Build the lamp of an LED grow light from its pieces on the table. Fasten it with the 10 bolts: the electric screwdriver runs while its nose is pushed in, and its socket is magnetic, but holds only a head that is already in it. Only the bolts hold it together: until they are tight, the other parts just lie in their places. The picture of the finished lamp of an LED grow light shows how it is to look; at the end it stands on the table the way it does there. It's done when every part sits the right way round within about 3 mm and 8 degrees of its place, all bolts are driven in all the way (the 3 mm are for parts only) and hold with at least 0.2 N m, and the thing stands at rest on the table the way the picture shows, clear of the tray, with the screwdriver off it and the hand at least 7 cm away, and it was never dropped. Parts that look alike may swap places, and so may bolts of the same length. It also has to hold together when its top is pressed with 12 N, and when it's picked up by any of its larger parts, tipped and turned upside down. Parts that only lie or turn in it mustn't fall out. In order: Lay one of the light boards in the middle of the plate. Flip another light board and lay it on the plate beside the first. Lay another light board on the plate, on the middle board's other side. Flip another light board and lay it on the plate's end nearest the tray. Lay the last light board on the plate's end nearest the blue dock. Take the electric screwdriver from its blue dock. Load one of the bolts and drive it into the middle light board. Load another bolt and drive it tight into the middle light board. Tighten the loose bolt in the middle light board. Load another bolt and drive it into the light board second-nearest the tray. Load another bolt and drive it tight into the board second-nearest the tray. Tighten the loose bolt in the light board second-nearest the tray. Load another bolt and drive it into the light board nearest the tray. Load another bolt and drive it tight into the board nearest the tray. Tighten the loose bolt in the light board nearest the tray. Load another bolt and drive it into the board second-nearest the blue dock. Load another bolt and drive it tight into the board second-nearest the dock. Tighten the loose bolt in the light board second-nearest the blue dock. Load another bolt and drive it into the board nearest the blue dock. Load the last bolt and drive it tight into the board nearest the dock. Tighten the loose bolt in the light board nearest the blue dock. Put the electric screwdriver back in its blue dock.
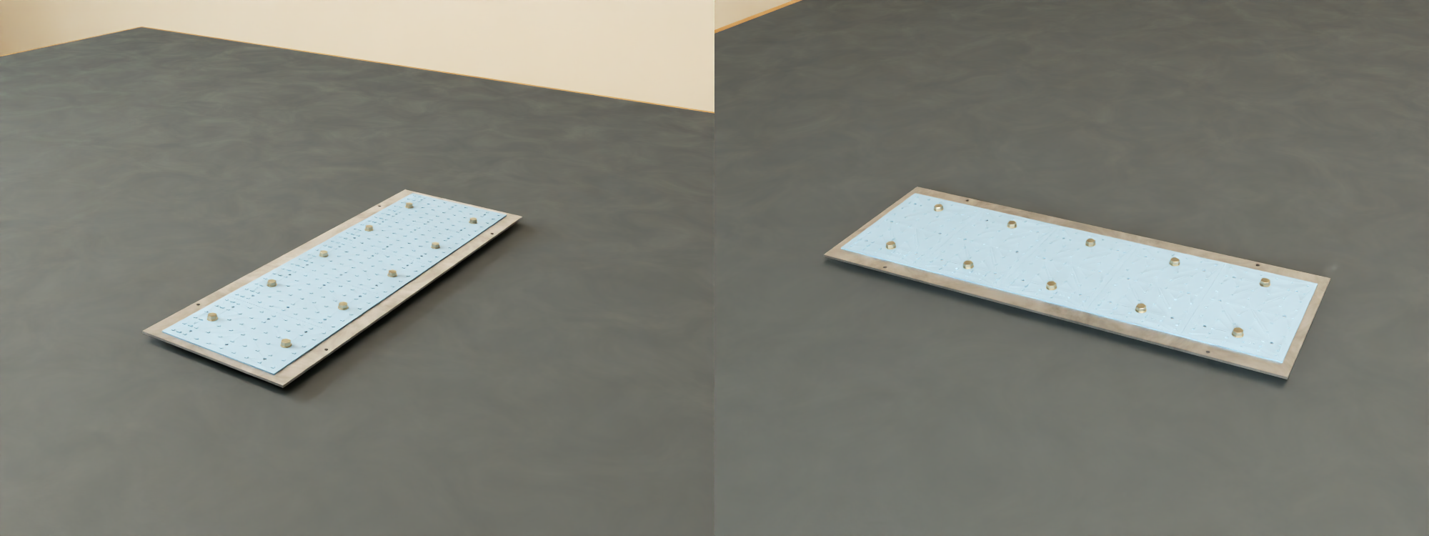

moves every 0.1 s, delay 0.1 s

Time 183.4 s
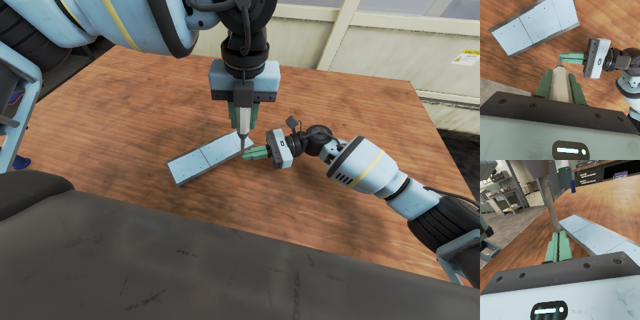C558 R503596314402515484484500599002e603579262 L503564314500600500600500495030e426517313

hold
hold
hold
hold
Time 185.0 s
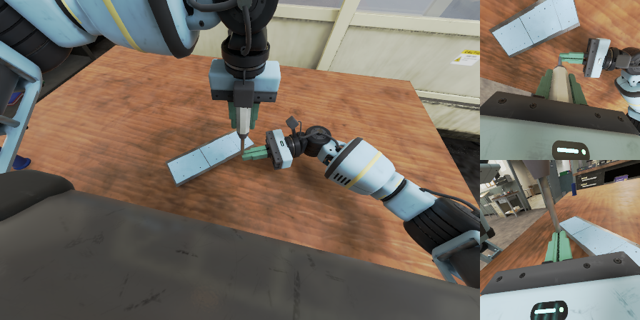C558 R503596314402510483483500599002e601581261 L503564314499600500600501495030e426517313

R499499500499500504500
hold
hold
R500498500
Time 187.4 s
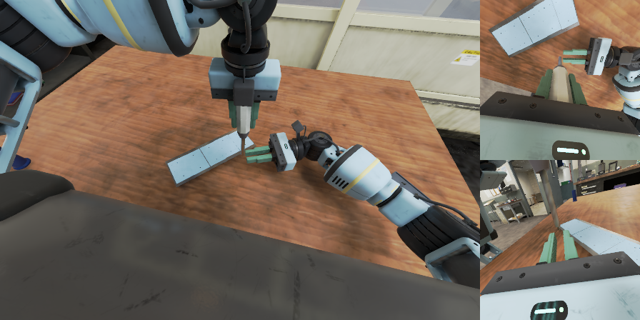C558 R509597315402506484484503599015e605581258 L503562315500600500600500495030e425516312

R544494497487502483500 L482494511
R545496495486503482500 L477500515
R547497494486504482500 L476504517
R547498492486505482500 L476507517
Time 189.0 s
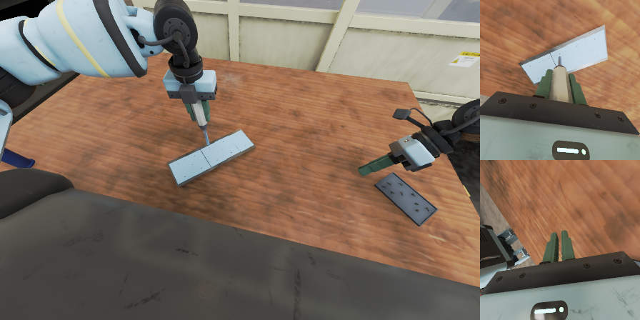C558 R589597302445583491564549560008e639543232 L473581337500600499600500495030e401530307

R548505488494517482500 L500504500
R548507488495518481500 L500502500
R547509488496518481500
R544513489498519481500
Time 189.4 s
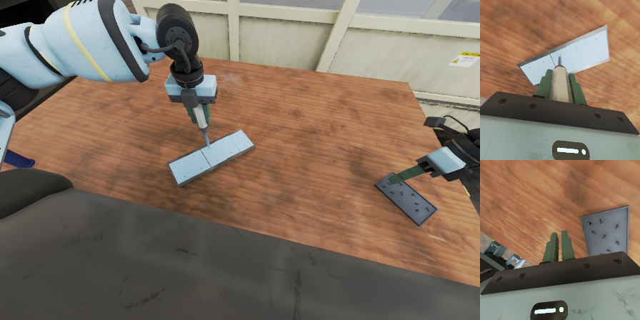C558 R610600296468594495587532536008e642540224 L473583337500600500600500495030e401531307

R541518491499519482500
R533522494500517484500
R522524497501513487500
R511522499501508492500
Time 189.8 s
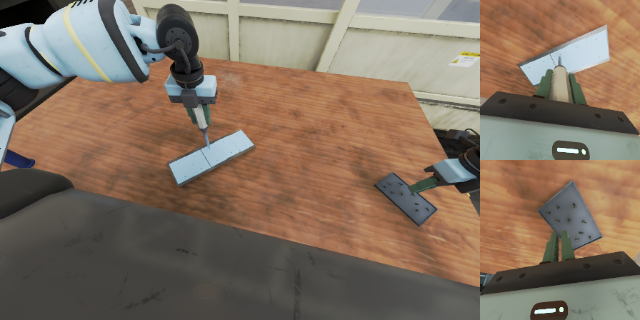C558 R627607293492600498599508509008e643540218 L473583336500600500600500495030e401531308

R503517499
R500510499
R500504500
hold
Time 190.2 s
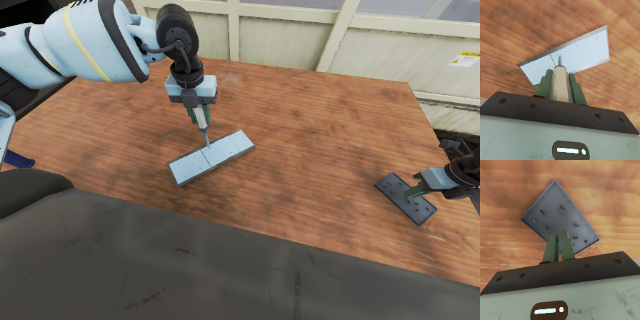C558 R630615292499600499600501502008e642542218 L473583336500600500600500495030e401531307

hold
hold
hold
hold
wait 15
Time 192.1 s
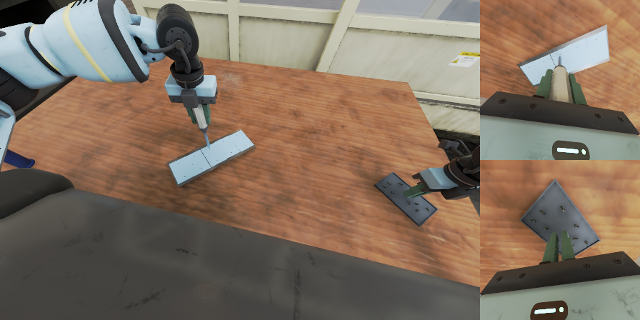C558 R630615292499600499600501502008e642542218 L473583336500600500600500495030e401531307

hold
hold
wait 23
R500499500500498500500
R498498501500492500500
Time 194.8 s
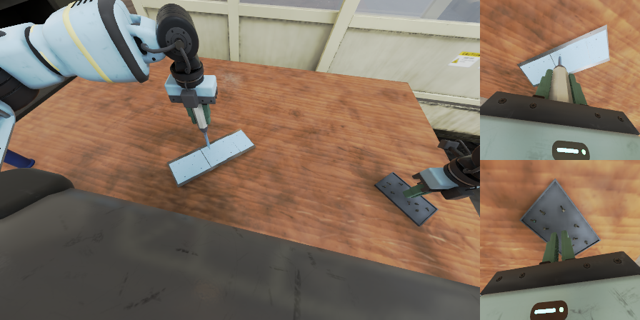C558 R630615292499600499600501502008e642542218 L473583336500600500600500495030e401531307

R496497502500484500500
R495496502500476500500
R495495502500470500500
R495495503500466500500
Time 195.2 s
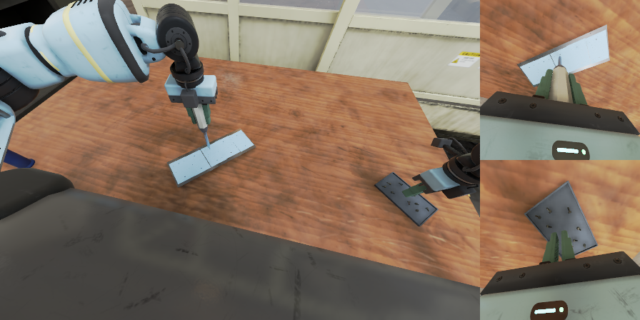C558 R628613293500600499595501531008e642542219 L473583336500600500600500495030e401531307

R495495503500464500500
R495497502500464500500
R496499502500467500500
R497501501500474500500e500497503
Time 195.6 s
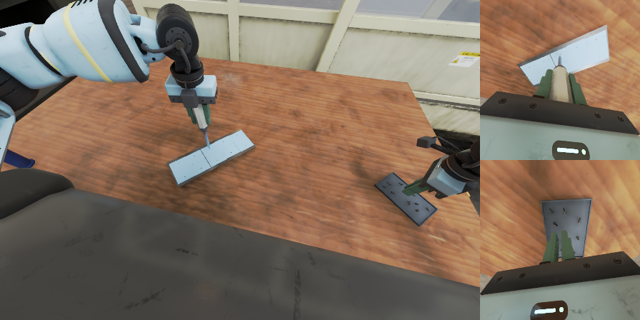C558 R626612294500600499567501575008e642542220 L473583336500600500600500495030e401531307

R499504501500483500500
R500508500
R500509499
R500505499500500500500
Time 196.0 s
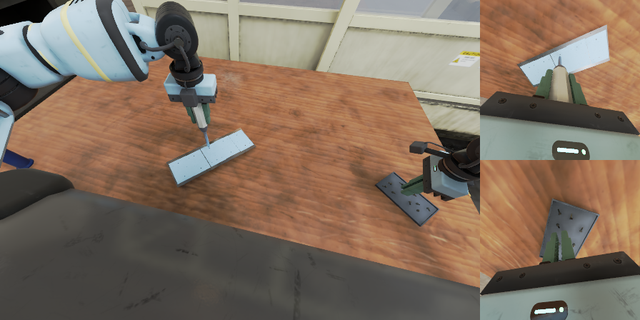C558 R626613294500600499549501587008e642541221 L473583336500600500600500495030e401531307

hold
R500500500
hold
hold
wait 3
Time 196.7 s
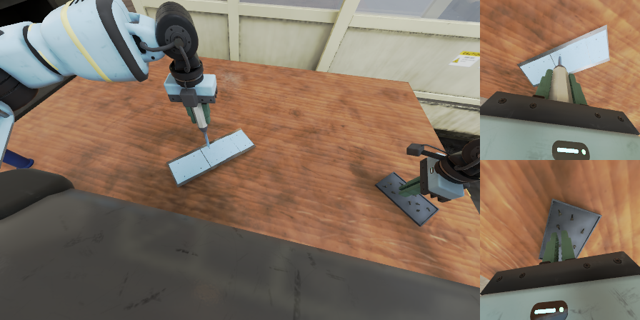C558 R626614294500600499549501587008e642541221 L473583336500600500600500495030e401531307

hold
hold
hold
hold
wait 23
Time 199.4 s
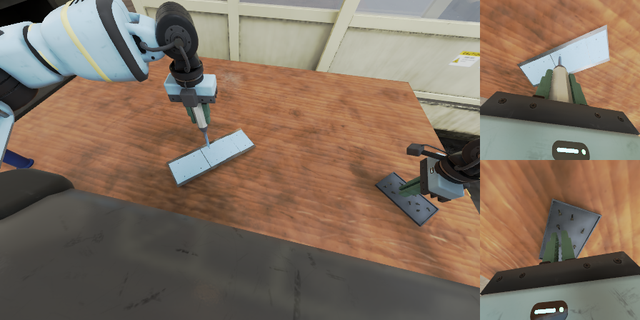C558 R626614294500600499549501587008e642541221 L473583336500600500600500495030e401531307

R500503500500496500500
R500509501500490500500
R499511501500489500500
R499509501
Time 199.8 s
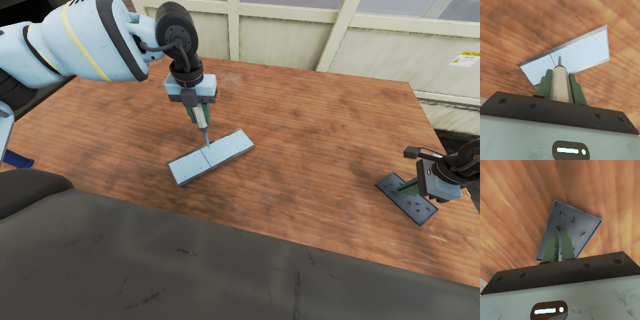C558 R626617294500600499541501591008e642542222 L473583336500600500600500495030e401531307

R500506500
R500505500 L500499500
hold
hold
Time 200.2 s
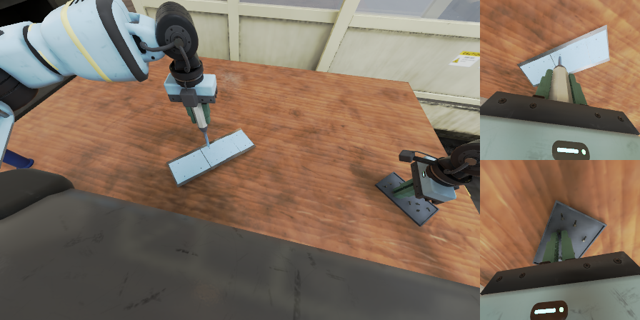C558 R626619294500600499539501592008e642543222 L473583336500600500600500495030e401531307

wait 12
R500500500500500500492
hold
hold
hold
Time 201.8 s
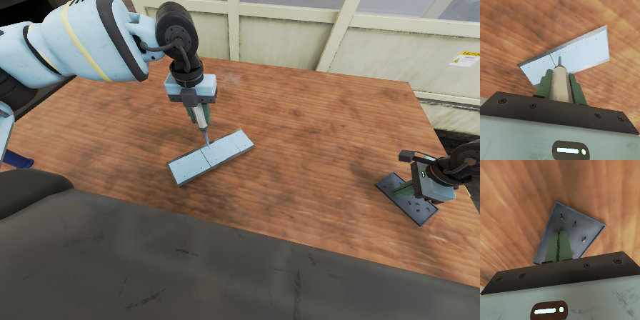C558 R626619294500600499539501592002e642543222 L473583336500600500600500495030e401531307

R500499500
R500497500
R500495500
R500493500
